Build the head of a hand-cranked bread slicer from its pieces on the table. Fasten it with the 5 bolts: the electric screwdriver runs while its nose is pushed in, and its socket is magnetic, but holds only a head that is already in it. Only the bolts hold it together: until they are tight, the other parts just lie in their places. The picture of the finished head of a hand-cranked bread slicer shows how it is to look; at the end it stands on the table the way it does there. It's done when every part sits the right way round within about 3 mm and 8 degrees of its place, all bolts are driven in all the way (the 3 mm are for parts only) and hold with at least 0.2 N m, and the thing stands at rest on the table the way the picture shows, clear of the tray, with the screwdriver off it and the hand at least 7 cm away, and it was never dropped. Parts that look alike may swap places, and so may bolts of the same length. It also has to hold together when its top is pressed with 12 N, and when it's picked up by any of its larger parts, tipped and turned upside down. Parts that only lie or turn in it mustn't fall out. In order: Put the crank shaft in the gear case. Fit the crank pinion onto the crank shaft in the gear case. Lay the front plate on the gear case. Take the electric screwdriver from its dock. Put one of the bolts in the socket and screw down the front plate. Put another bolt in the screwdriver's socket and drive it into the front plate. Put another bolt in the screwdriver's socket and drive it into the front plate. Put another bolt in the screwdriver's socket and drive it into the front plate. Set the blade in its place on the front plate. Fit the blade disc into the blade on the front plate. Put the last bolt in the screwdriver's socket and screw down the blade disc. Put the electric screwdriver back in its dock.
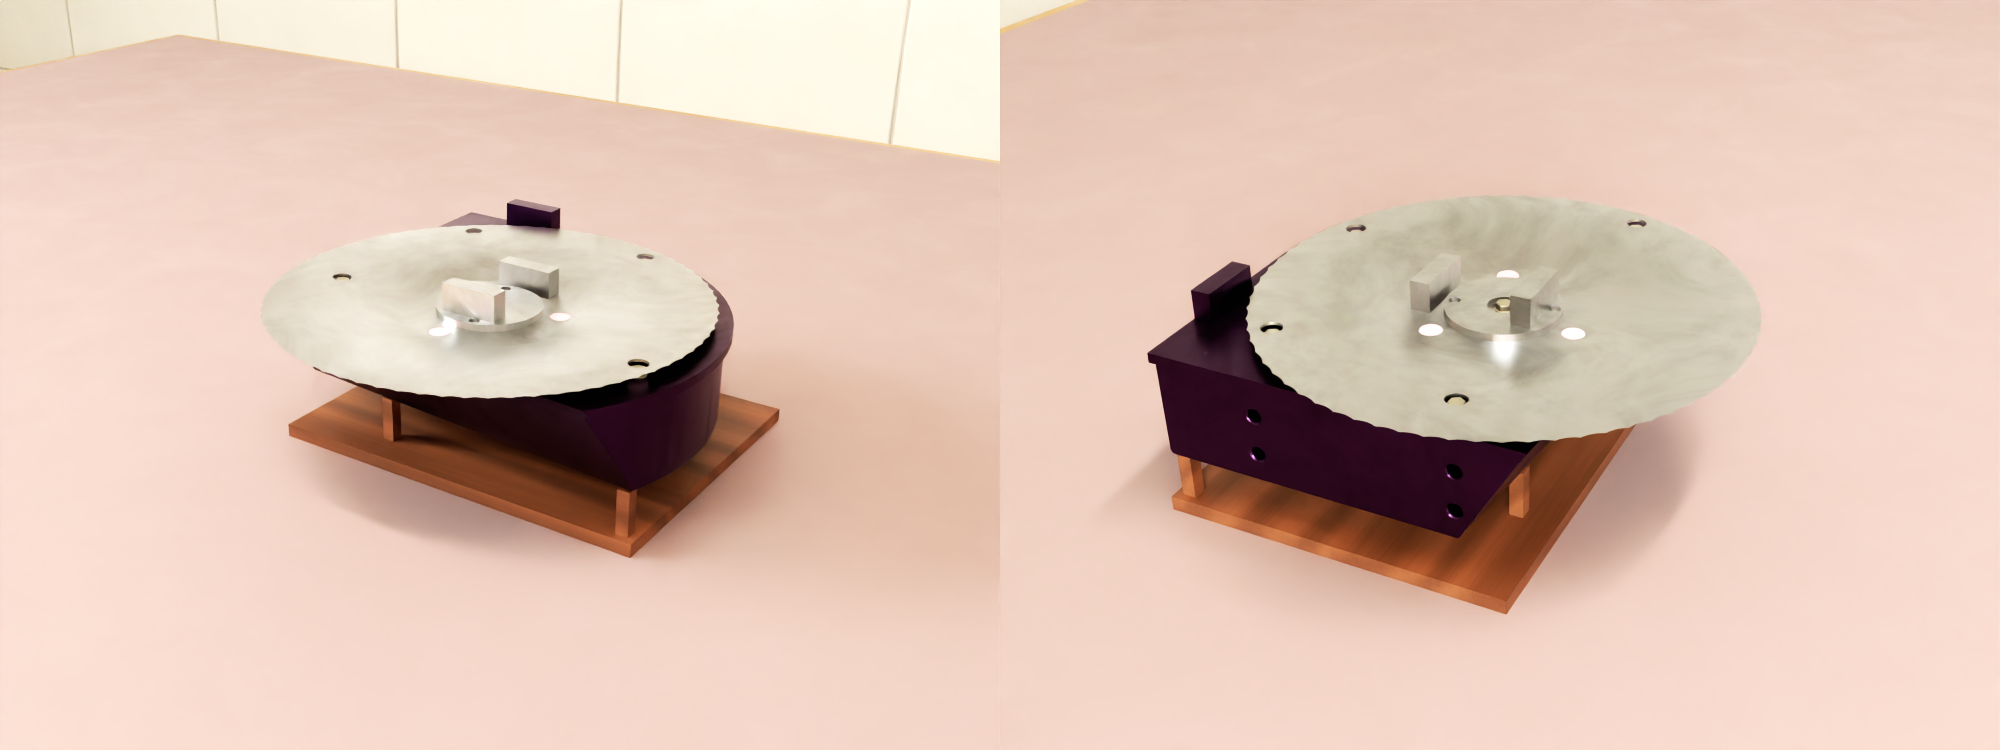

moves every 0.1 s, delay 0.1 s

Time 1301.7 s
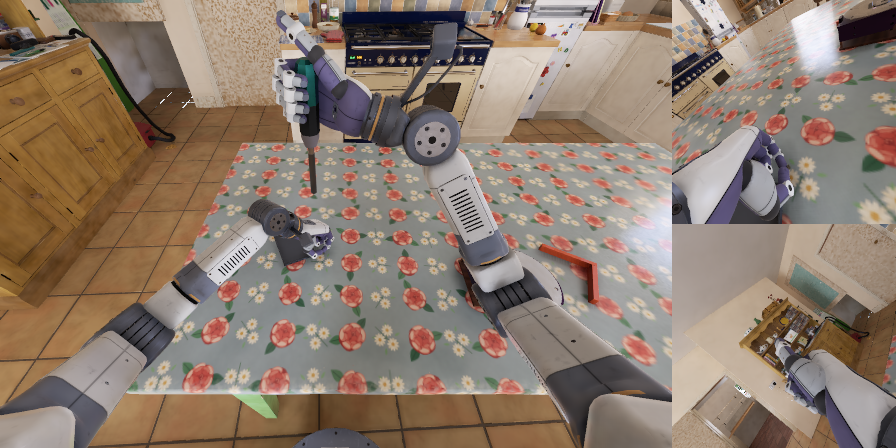C547 R478528334411485457459483590000t566594580i522540569m505538567r488536564l473536565e575603302 L489651362513598488430500428000t518460605i519446607m507455563r490457556l478458551e414613288

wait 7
L500498500i501506497
L499490499499499499500
L497482499498497497500
L494479497494493493500
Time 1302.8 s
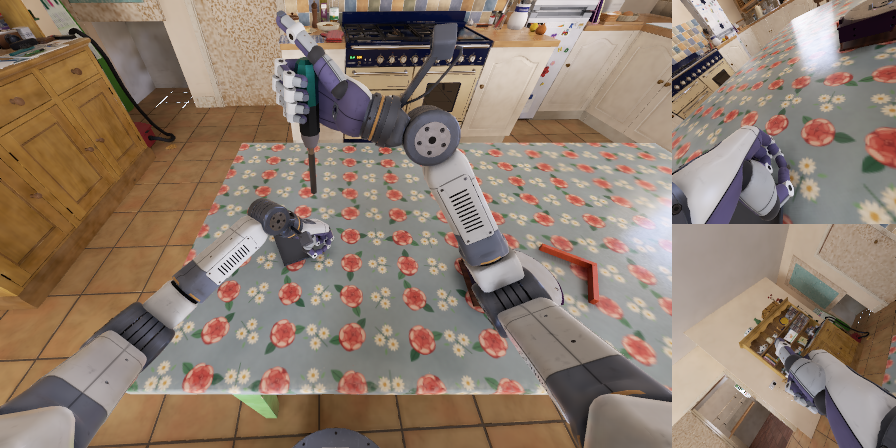C547 R478528334411485457459484590000t566594580i522540569m505538567r488536564l473536565e575603302 L489649362513598487431500428000t518460605i519447607m507455563r490457556l478458551e414613289

L491480495490490488500
L490483494488488485500
R497500500 L490486495488487484500
R487500501500500499500 L490487494489487483500
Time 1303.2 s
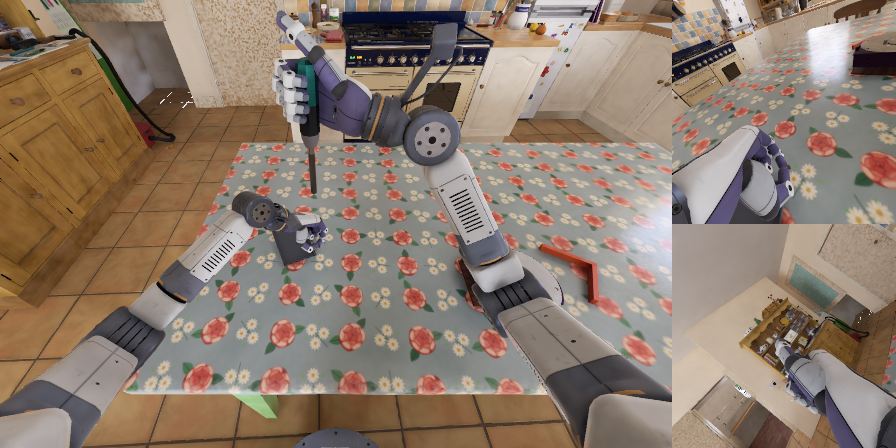C547 R478528334411485457459484590000t566594580i522540569m505538567r488536564l473536565e575603302 L487640360530593479441501419000t518460605i519447607m507455563r490457556l478458551e411613286

R475500501e488493508 L489487493490487483500
R463500501500500499500e490484513 L488487492490487482500
R457501502e494475517 L488487492491487482500
R464502502500500499500e497475516 L488487492492487481500
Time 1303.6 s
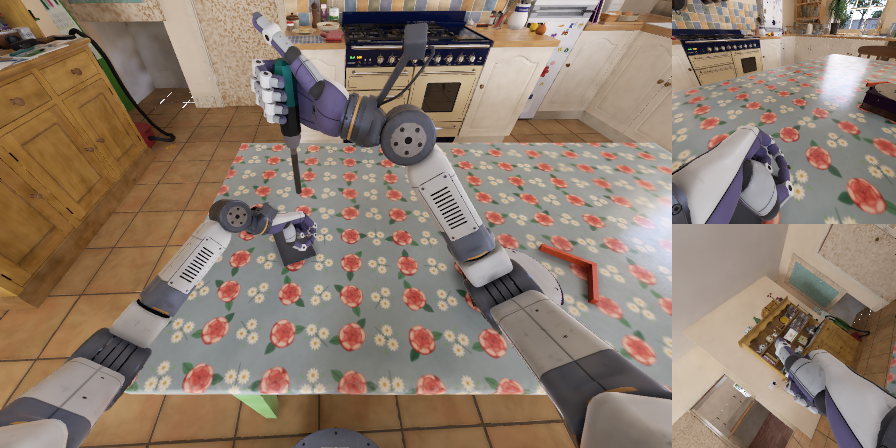C547 R468529335411486456459484590000t566594580i522540569m505538567r488536564l473536565e571600305 L483634357557578474458500409000t518460605i519447607m507455563r490457556l478458551e406617278

R474502501e497481511 L489487492493487481500
R487501500 L491488492495487481500
L491489492496487481500
L491489491496487480500
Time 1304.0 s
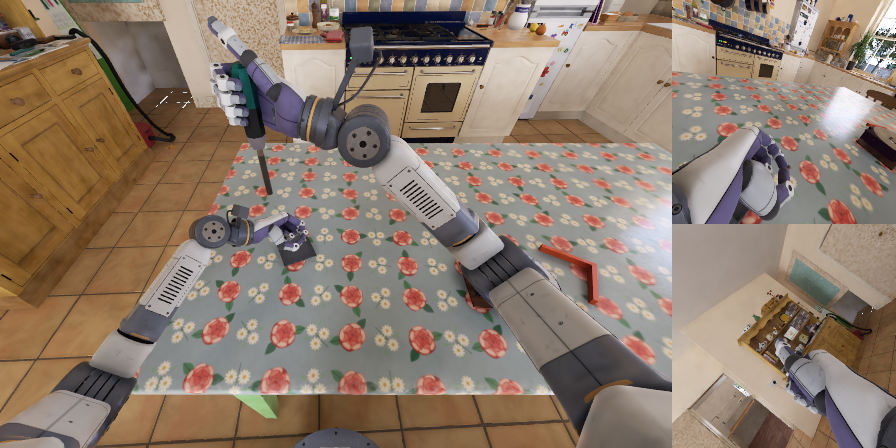C547 R456530335411486456458484590000t566594580i522540569m505538567r488536564l473536565e569593310 L480628354580557480476500403000t518460605i519447607m507455563r490457556l478458551e404622266

L492489491497487480500
L492489491498487480500
L492489491499487480500
L492489491500488480500
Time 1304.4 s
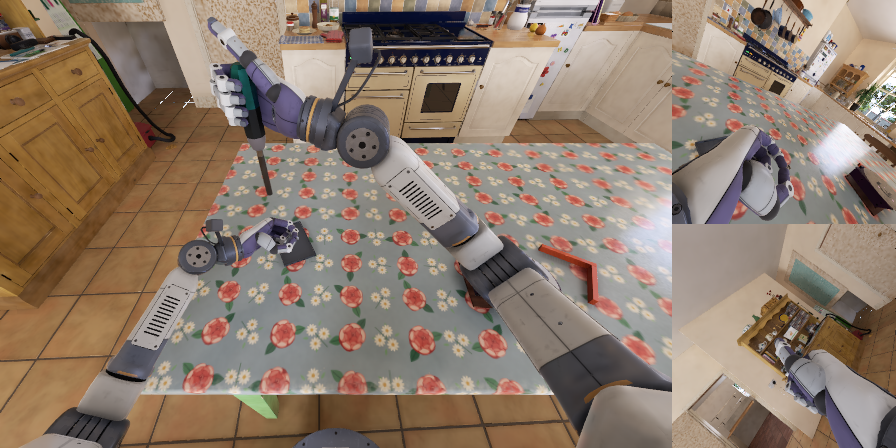C547 R456530335411486456459485590000t566594580i522540569m505538567r488536564l473536565e569593310 L477623351595531495495500400000t518460605i519447607m507455563r490457556l478458551e406628252

Rr500501496 L493489492501488480500
L493489492502487480500
L494488493503487481500
L499487495503489484500
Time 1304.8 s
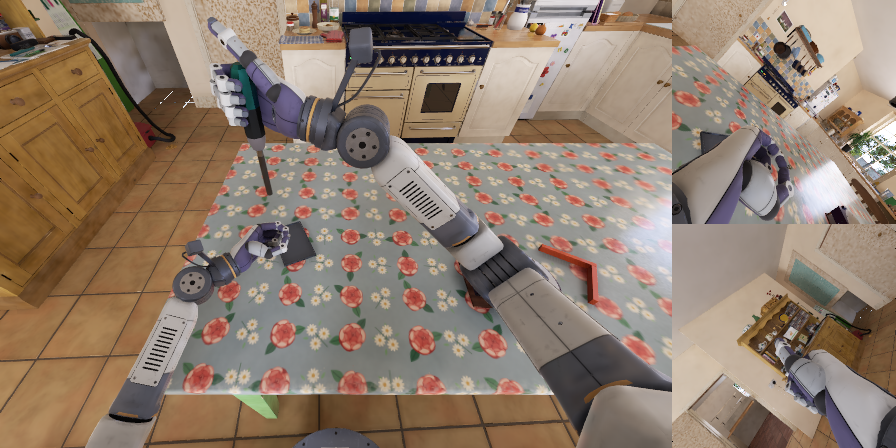C547 R456530335411486456459485590000t566594580i522540569m505538567r488536564l473536565e569593310 L473616348599502514514500401000t518460605i519447607m507455563r490457556l478458551e415633238

L507486497503492488500
L512488500501496493500
L512490502
L507495502
